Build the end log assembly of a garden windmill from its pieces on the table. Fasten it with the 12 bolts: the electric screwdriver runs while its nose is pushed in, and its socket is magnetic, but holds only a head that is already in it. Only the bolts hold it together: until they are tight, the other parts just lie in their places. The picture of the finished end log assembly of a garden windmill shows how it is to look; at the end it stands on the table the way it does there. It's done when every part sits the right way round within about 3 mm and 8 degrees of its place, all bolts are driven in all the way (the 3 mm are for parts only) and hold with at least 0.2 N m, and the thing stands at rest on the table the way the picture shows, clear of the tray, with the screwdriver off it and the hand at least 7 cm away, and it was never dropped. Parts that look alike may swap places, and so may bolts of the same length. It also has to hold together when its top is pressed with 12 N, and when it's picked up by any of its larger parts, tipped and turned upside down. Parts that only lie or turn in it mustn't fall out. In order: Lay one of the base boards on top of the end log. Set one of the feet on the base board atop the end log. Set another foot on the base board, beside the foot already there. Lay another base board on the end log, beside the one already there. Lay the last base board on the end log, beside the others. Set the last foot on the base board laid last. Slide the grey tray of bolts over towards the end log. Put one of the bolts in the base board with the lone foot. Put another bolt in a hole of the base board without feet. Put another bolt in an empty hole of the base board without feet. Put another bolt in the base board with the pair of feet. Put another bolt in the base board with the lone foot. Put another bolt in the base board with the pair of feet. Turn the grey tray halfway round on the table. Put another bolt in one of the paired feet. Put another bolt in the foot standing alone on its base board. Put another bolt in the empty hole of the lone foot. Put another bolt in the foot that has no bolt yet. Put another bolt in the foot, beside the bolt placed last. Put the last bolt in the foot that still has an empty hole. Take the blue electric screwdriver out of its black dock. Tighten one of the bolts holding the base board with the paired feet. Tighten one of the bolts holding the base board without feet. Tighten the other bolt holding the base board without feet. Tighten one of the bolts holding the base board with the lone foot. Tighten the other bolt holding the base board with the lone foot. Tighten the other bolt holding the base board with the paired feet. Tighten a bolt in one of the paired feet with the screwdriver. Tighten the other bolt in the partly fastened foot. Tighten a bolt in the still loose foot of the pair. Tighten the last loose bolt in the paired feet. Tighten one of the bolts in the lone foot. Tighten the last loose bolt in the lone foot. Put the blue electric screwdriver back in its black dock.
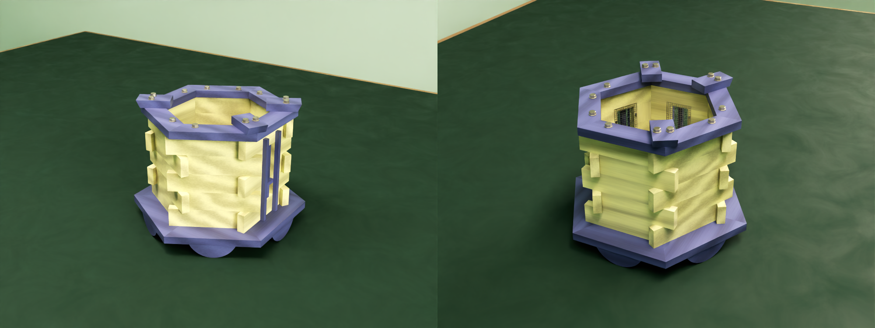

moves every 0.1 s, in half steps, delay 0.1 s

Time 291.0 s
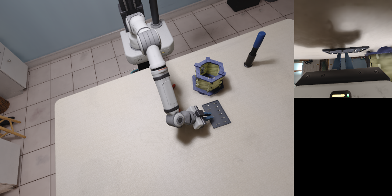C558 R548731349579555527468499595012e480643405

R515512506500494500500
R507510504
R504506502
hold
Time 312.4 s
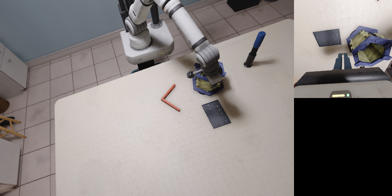C558 R548691378513599503477500597006e489597448

R465480572489500553500
R466508570490500551500
R469532565490500546500
R474542554491500538500
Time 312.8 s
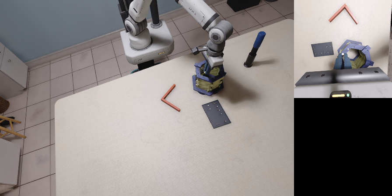C558 R541688392477597495477500597006e494595457

R482542543493500528500
R488530528496500516500
R493520514498500508500
R497510505
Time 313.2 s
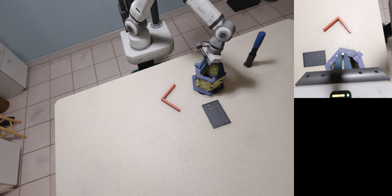C558 R538696400460591490477500597006e498597458

hold
R500500500
hold
hold
hold
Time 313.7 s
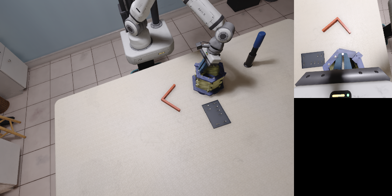C558 R538697400460591490477500597006e498597458

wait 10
R500502500
R500506500502500501500
R500510500
R500510500
R500508500
